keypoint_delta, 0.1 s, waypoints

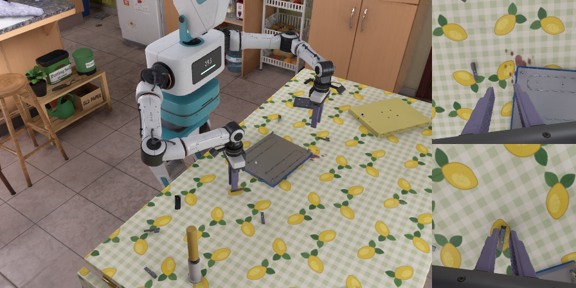R 51 1116 1191, 0 100 0, -29 0 96, 21. L 422 1011 1469, -1 100 0, -51 0 -86, 38. Base. Camera 1153, -1 61 79, 100 2 0

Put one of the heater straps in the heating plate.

R498504499502499500503499500 L591548548513500517491500483 B500500500
